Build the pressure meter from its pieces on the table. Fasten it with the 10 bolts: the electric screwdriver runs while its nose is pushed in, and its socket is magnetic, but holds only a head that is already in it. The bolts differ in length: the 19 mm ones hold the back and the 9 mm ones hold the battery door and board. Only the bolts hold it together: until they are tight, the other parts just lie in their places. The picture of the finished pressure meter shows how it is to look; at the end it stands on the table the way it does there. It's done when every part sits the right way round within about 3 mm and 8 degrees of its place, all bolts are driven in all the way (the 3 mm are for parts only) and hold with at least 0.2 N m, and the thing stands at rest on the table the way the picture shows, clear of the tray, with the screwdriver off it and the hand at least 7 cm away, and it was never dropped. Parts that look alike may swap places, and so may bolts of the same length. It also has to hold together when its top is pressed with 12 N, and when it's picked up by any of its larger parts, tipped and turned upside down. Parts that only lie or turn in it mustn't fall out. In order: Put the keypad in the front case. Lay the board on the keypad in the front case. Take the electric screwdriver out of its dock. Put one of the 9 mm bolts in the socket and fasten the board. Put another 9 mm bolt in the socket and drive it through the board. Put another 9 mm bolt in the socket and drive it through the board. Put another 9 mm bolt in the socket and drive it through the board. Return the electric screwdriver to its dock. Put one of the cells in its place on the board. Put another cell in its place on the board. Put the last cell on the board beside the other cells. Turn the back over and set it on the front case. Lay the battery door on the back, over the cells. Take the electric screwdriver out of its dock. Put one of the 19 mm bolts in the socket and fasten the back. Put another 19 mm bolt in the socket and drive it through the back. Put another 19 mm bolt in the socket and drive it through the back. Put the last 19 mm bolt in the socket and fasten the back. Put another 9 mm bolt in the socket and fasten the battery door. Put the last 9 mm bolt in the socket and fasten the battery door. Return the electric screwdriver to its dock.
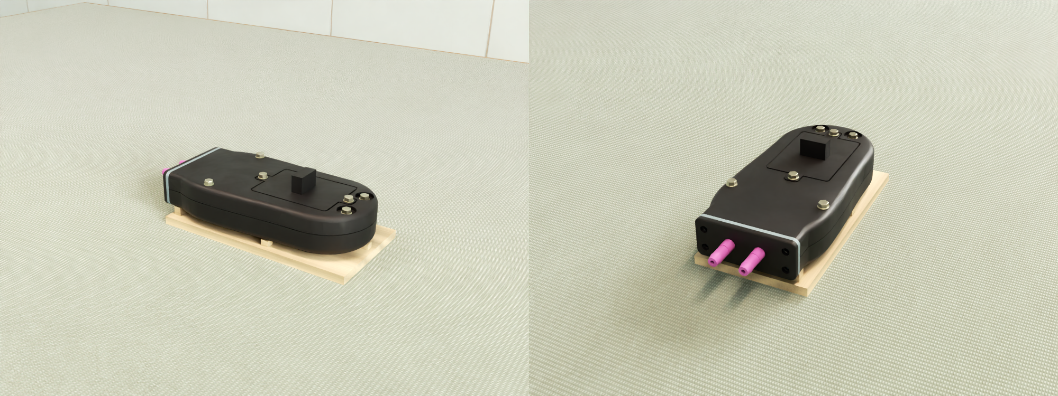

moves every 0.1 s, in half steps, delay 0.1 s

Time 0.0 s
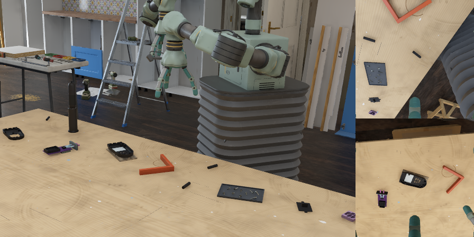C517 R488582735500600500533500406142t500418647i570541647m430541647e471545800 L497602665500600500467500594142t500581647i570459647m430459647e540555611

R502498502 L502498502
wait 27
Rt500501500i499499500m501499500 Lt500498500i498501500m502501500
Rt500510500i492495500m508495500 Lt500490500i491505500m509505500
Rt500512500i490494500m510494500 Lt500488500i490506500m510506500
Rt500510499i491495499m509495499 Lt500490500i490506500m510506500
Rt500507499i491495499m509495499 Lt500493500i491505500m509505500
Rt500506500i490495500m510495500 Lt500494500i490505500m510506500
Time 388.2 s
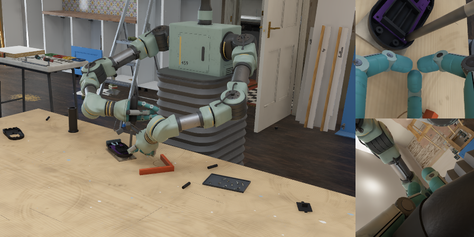C517 R477630684599503489510509599024t500527635i512512655m485508655e411607758 L465664677463559572498422563007t500512633i510494633m490494633e552610654

Rt502508493
Rt502508493
Rt502508493
Rt502508493i500496500
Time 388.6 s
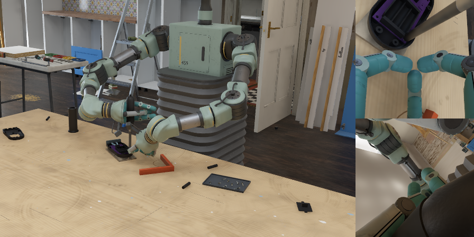C517 R475629681599501489511502599025t500527635i512512655m485508656e412607756 L465664677463559572498422563007t500512633i510494633m490494633e552610654

Rt502508493m500496499
Rt502508493
Rt502508493i499496499
Rt502508493
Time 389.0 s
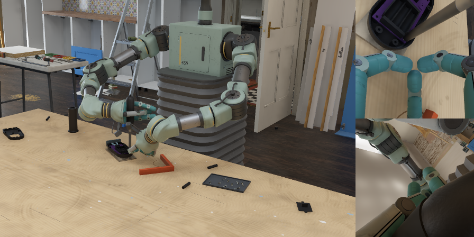C517 R475629681599501489511502599025t500527635i513513655m485507655e412607756 L465664677463559572498422563007t500512633i510494633m490494633e552610654

R502500502t502508493m500497500
R502504502t502508493
R502506502t502508493m500497500
R502510502t502508493
R500510502t502508493i501496500
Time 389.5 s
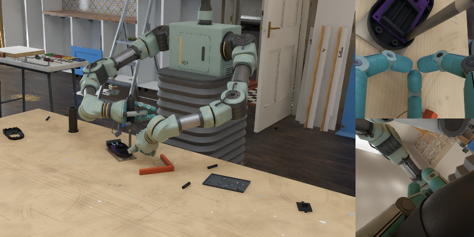C517 R475630681599502489511503599026t500527635i512512655m484508656e412607756 L465664678463559572498422563007t500512633i510494633m490494633e552610654

R500510502t502508493
R501510504t502508493
R501510504t502508493
R501512504t502508493
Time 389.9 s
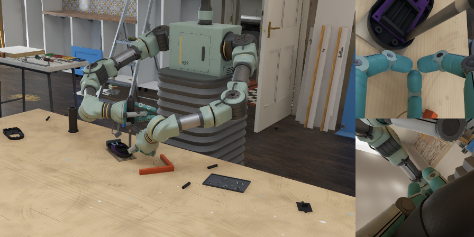C517 R476630681599502489511502599026t500527635i513513655m484508656e412607755 L465664678463559572498422563007t500512633i510494633m490494633e552610654

R500512502t502508493
R500512502t502508493
R500512502t502508493i500495500
R498514502t502508493m502496499
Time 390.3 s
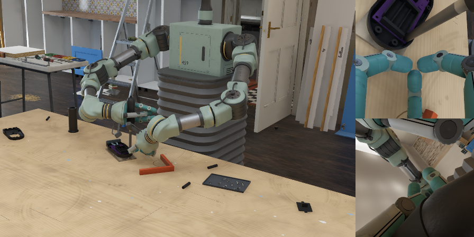C517 R476631681599503489511502599027t500527635i513514656m484508656e413607755 L465664678463559572498422563007t500512633i510494633m490494633e552610654

R498516502t502508493i500494499
R498516502t502508493i501494499
R498518502t502508493i500494499
R498518502t502508493i501494500m501498499
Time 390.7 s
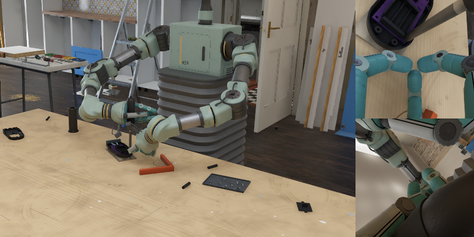C517 R476631681599503489511502599025t500527635i512513655m485507655e413607755 L465664678463559572498422563007t500512633i510494633m490494633e552610654

R498520502t502508493i500493499
Rt502508493i501494500
R498520502t502508493m501498499
R498522502t502508493i502494500
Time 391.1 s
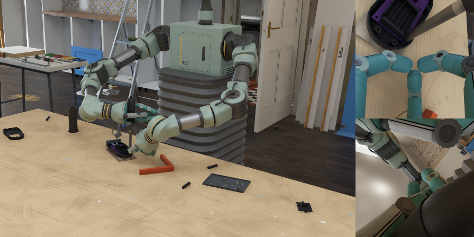C517 R476631681599504488511502599024t500527635i512513655m486506654e413607755 L465664678463559572498423563007t500512633i510494633m490494633e552610654

R497524505499498494500t502508493m502498499
R497524505t502508493
R497526505t502508493
R499528504t502508493i502493500
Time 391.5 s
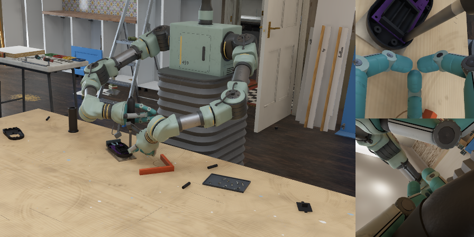C517 R476632681599504489511502599023t500527635i512513655m487506654e413607754 L465664678463559572498423563007t500512633i510494633m490494633e552610654

Rt502508493m501499500
Rt502508493
R497528505t502508493
R497528505t502508493m501499500
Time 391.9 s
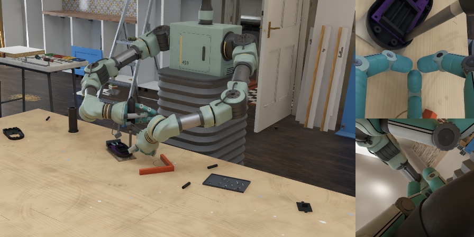C517 R476632681599505489511502599024t500527635i513513656m487506654e413607754 L465664678463559572498423563007t500512633i510494633m490494633e552610654

Rt502508493m500499501
R497528507t502508493m500500501
Rt502508493i502492499m498500501
Rt502508493m502498499
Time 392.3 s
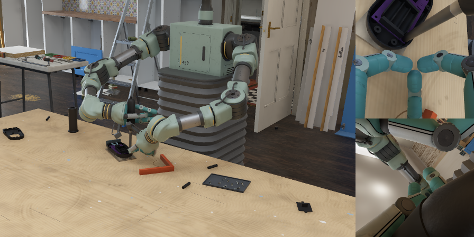C517 R476632681599505489511502599027t500527635i513513655m483510656e413607754 L465664678463559572498423563007t500512633i510494633m490494633e552610654

Rt502508493i501491499m504496499
Rt502508493m502497499
Rt502508493m500498499
Rt502508493m505495498
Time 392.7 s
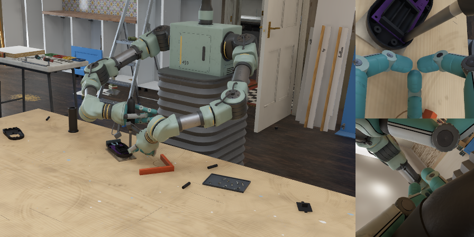C517 R476632681599505489511502599025t500527635i512512655m485509656e413607754 L465664678463559572498423563007t500512633i510494633m490494633e552610654

Rt502508493i503493500m505495498
Rt502508493m497498500
Rt502509493m495499500
Rt502509493m494499500
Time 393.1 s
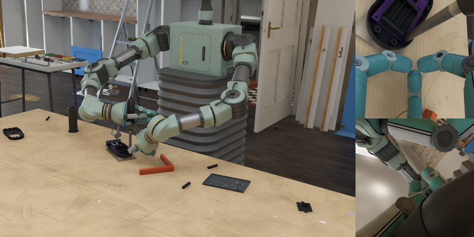C517 R476632681599505489511502599023t500526636i513512655m487508655e413607754 L465664678463559572498423563007t500512633i510494633m490494633e552610654

Rt502510491m495499499
Rt502510491m495498499
Rt502510491m499496498
Rt502509492m497498499
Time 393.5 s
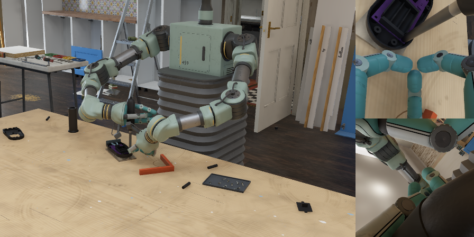C517 R476632681599505489511502599025t500527635i513512655m485507654e413607754 L465664678463559572498423563007t500512633i510494633m490494633e552610654

Rt502509492m494501501
Rt502509493m493502501
Rt502509493m498499501
Rt502509492m501498500
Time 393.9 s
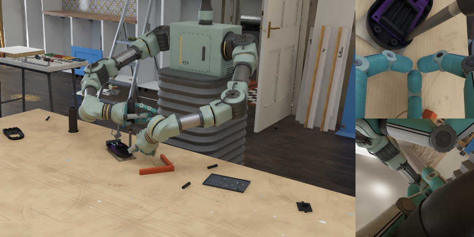C517 R476632681599505489511502599027t500525637i513512655m480509655e413607754 L465664678463559572498423563007t500512633i510494633m490494633e552610654

Rt502510491m503497500
Rt502509491
Rt502509492m503498500
Rt502509492m500499500
R498516513492500491500t502508493m502498499
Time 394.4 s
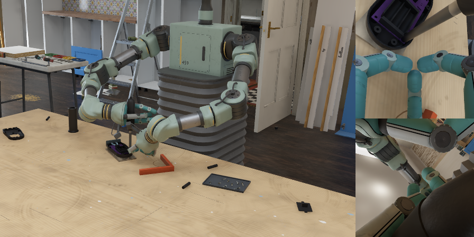C517 R476632681599505489511502599027t500527634i513512655m483509656e413607754 L465664678463559572498423563007t500512633i510494633m490494633e552610654

R500510522484498493500t502508493m503498499
R499508537474498493500t502508493
R499508547466498492500t502508493m503498499
R499510555462498493500t502508493i502494500m503497499
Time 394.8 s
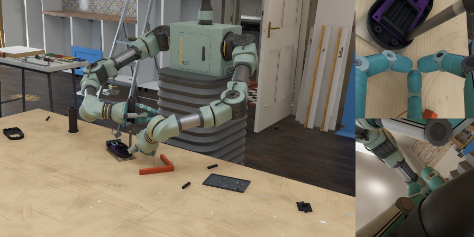C517 R476632685599504489511511599025t500527634i513511655m485509655e411609758 L465664677463559572498422563007t500512633i510494633m490494633e552610654

R499512559458498494500t502508493
R501512559458498496500t502508493m502496499
R501512557458498496500t502508493
R501514555458498496500t502508493
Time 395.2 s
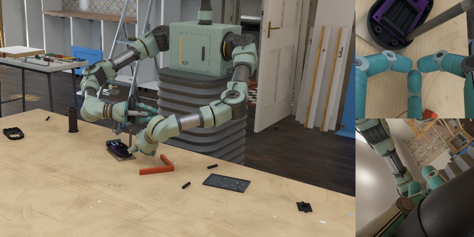C517 R476633693599501489510531595024t500527634i515511656m487508654e409612767 L465664678463559572498422563007t500512633i510494633m490494633e552610654

R502516553461498498500t502508493i499495499m501496500
R503514544467498498500t502508493
R502508532475498499500t502508493i499496499m500496500
R502500522t502508493m498497501
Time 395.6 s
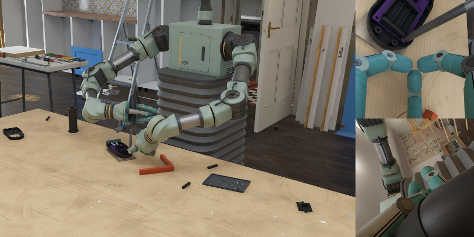C517 R476635700599498489510548587024t500527634i513510655m487508655e408615773 L465664678463559572498422563007t500512633i510494633m490494633e552610654

R501490514t502508493
R500482512t502508493i499497500m498496500
R503472514t502508493m498496500e491488506
R503464516500500498500t502508493i499498500m498496500
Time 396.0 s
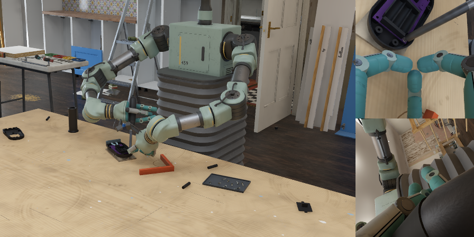C517 R475633702599497490510550586028t500527634i514512656m482511657e408615775 L465664677463559572498422563007t500512633i510494633m490494633e552610654

R503460516t502508493
R502468512t502508493
Rt502508493m501494499
Rt502508493
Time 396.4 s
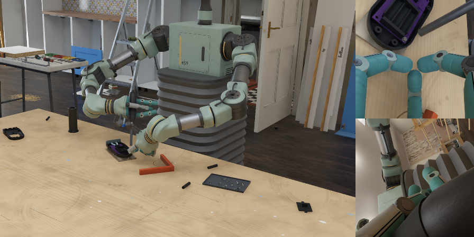C517 R475629704599496490511550586029t500527634i513513656m481510657e406613777 L465664677463559572498422563007t500512633i510494633m490494633e552610654

Rt502508493m502494499
R502496502498500502500t502508493m502494499
Rt502508493m503494498
Rt502508493
Rt502508493m503494498
Rt502508493m502494499
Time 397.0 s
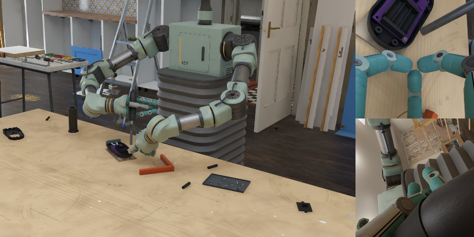C517 R475629704599496490511550586025t500527634i513513656m486507655e406613777 L465664678463559572498422563007t500512633i510494633m490494633e552610654

Rt502508493i499495499
Rt502508493m502495499
Rt502508493i499495499m501496499
Rt502508493m500496499
Rt502508493
Rt502508493m500496499
Rt502508493
Rt502508493m501496499
Rt502508493
Rt502508493
Rt502508493m500497500
Rt502508493i501497500
Rt502508493
Rt502508493m498497501
Rt502508493i501497500m498498501
Rt502508493m497498501
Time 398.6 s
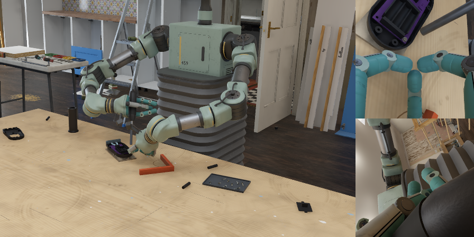C517 R476629704599496490511550586026t500527634i512512655m483509656e406613777 L465664678463559572498422563007t500512633i510494633m490494633e552610654

Rt502508493m501496499
Rt502508493i501496500m504494498
Rt502508493m505493498
Rt502509493m500496499
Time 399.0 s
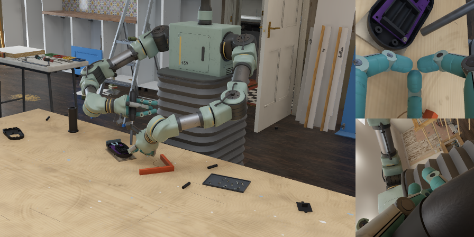C517 R476629704599496490511550586026t500527634i513513655m485509656e406613777 L465664678463559572498422563007t500512633i510494633m490494633e552610654

Rt502509493
Rt502509492m497496499
Rt502510491
Rt502510491i499495500
Rt502510492m497496499
Rt502509492m497496499
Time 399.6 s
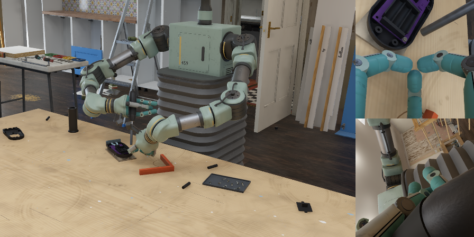C517 R476629704599496490511550586026t500526635i515514656m485509656e406613777 L465664678463559572498422563007t500512633i510494633m490494633e552610654

Rt502510491i497494499m497496498
Rt502510491i495493498m496496498
Rt502509492i494492498m499494497
Rt502509493m496497499
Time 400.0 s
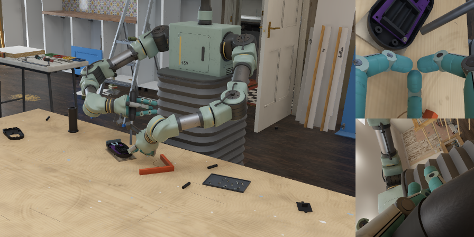C517 R476629704599496490511550586025t500527635i513513656m485507654e406613777 L465664678463559572498422563007t500512633i510494633m490494633e552610654

Rt502509493i499495499m492500501
Rt502509492m492501502
Rt502510491i501496499m499497500
Rt502509491m502496500
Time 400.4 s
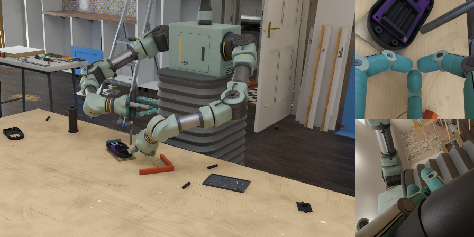C517 R475629704599496490511550586027t500526636i511511655m480509655e406613777 L465664678463559572498422563007t500512633i510494633m490494633e552610654

Rt502509492m503496499
Rt502509493i500496499m502497500
Rt502508493i499496499m502497500
Rt502509492i498496499m502497500
Rt502509492m500498500
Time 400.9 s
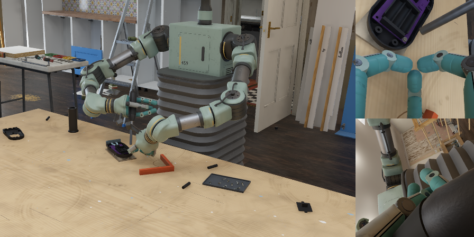C517 R476629704599496490511550586024t500527635i510510654m484509656e406613777 L465664678463559572498422563007t500512633i510494633m490494633e552610654

Rt502508493m501497500
Rt502508493i500497500m503495499
Rt502508493m503495499
Rt502508493
Rt502508493i501497501
Rt502508493i501498501
Rt502508493i503499501
